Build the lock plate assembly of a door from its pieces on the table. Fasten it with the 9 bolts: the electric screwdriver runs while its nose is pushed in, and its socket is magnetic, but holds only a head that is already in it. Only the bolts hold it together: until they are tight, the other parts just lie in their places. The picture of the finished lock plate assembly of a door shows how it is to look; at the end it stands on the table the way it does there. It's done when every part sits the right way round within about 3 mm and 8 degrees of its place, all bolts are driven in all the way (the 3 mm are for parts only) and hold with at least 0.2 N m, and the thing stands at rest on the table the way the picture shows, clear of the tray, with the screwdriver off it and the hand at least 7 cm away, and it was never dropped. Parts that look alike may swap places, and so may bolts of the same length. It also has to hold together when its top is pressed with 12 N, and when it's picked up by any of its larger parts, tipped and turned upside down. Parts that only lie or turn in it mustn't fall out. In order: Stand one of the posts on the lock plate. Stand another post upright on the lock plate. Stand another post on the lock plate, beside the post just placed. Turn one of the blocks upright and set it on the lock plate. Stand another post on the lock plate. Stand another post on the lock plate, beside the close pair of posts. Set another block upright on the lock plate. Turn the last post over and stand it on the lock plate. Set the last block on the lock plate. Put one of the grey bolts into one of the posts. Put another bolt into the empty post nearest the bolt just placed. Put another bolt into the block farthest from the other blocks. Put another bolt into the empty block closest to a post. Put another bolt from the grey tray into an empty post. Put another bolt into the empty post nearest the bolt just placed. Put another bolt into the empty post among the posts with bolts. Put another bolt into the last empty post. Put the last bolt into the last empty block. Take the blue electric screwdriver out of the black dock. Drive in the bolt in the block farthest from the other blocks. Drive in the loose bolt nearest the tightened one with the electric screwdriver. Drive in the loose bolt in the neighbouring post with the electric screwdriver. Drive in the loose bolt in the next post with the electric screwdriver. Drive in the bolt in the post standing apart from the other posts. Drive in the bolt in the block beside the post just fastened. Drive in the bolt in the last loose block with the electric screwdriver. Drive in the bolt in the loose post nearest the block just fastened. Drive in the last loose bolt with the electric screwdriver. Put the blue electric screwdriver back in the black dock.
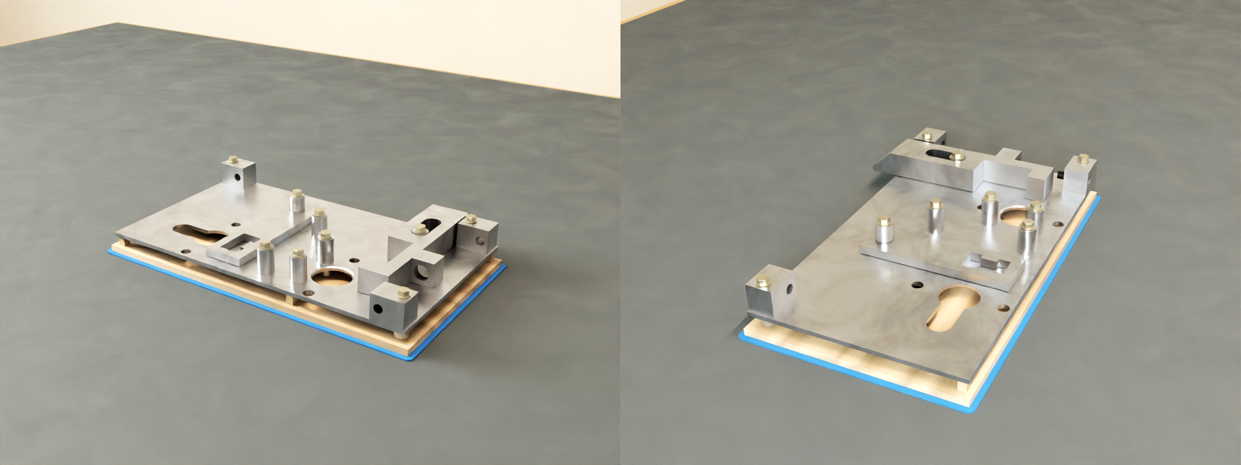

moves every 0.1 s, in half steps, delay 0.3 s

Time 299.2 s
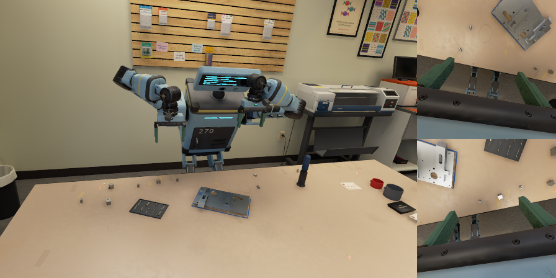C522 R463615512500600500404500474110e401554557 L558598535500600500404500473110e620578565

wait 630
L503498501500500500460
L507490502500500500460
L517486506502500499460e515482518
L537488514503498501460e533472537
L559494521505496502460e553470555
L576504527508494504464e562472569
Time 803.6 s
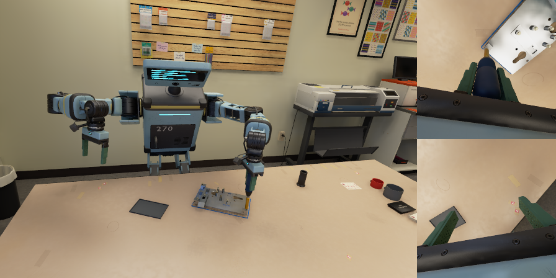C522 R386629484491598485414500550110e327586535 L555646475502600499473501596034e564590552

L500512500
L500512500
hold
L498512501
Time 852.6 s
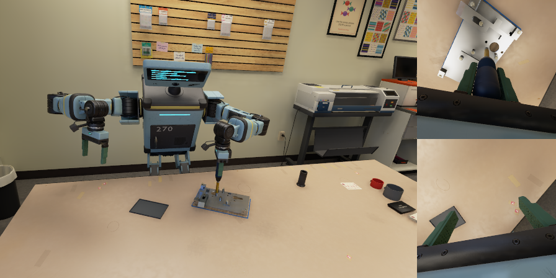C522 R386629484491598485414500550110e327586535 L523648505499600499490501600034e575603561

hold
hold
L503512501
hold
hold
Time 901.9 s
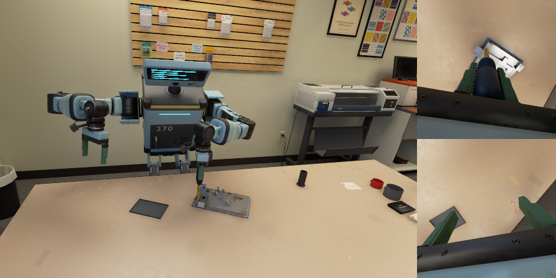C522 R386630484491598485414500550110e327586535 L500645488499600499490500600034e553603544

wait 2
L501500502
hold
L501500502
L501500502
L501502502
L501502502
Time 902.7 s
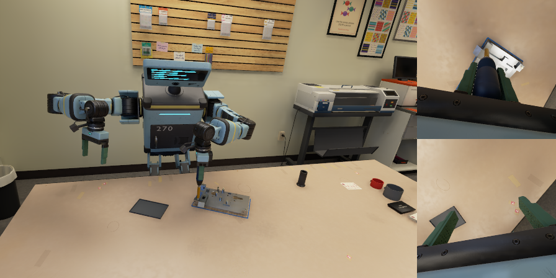C522 R386630484491598485414500550110e327586535 L501645488499600499490500600034e553603544

L500498500
hold
hold
hold
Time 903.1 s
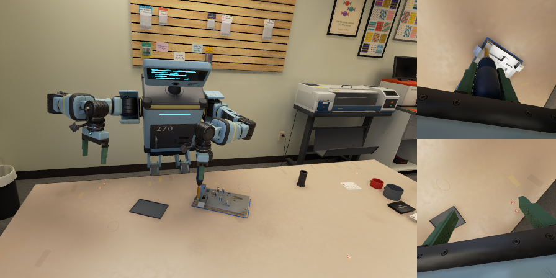C522 R386629484491598485414500550110e327586535 L501645489499600499490501600034e553604545

hold
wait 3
L500496500
hold
hold
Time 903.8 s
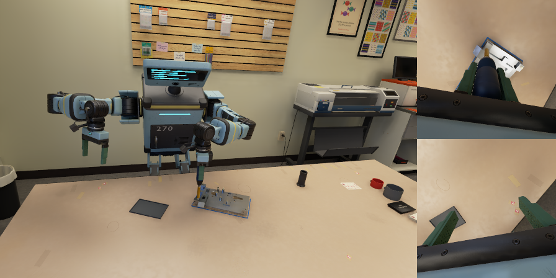C522 R386630484491598485414500550110e327586535 L501645489499600500490500600034e553603544

hold
L501500502
L501502502
hold
L500502500
L501504502
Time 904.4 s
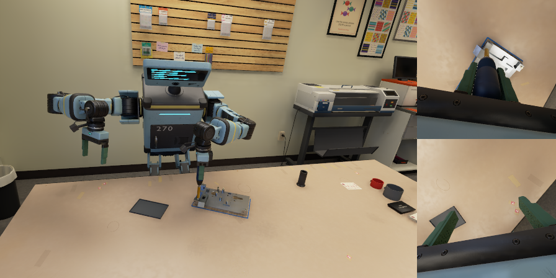C522 R386630484491598485414500550110e327586535 L501645489499600499490500600034e553603544

L500498500
hold
hold
hold
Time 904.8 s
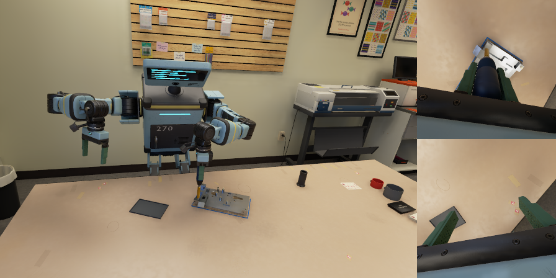C522 R386629484491598485414500550110e327586535 L501645489499600499490501600034e553604545

hold
hold
hold
hold
L499494498
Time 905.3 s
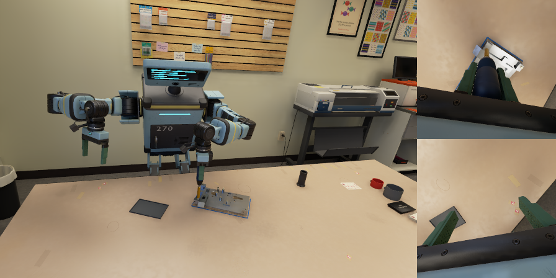C522 R386630484491598485414500550110e327586535 L501645489499600500490500600034e553604544

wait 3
L500500500
L500502500
L500502500
L501502502
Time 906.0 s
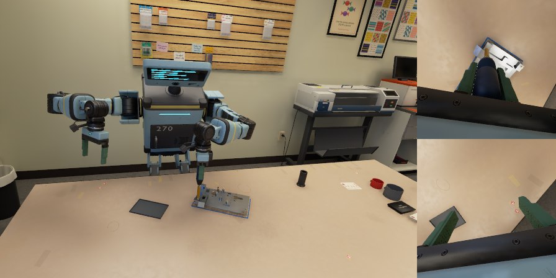C522 R386630484491598485414500550110e327586535 L501645488499600499490500600034e553603544

L501502502
L500502500
L500498500
hold
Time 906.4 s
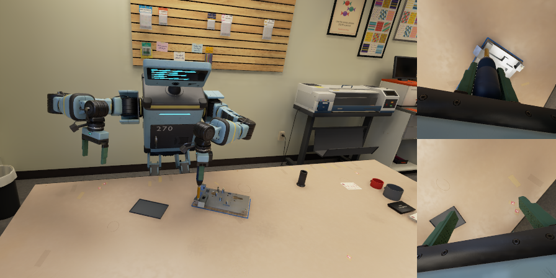C522 R386630484491598485414500550110e327586535 L501645489499600499490500600034e553604544

hold
hold
hold
hold
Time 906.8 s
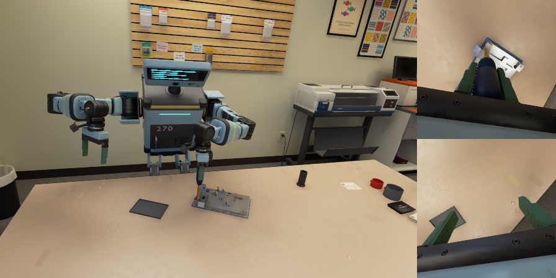C522 R386630484491598485414500550110e327586535 L501645489499600500490500600034e553604544

hold
L500502500
L500508500
L500514500
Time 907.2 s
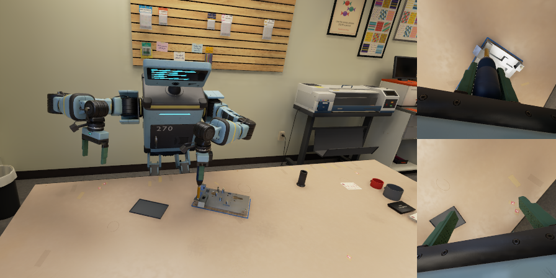C522 R386630484491598485414500550110e327586535 L501645489499600500490500600034e553604544

L498514501
L498512501
hold
L500508500
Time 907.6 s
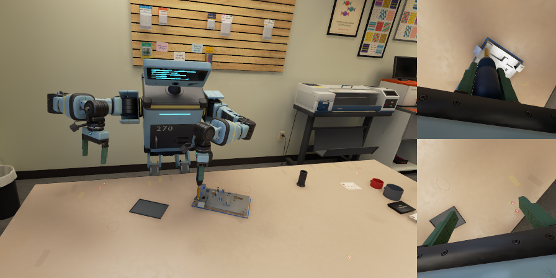C522 R386629484491598485414500550110e327586535 L501646489499600499490501600034e553604544

L500510500
L500512500
hold
L500510500
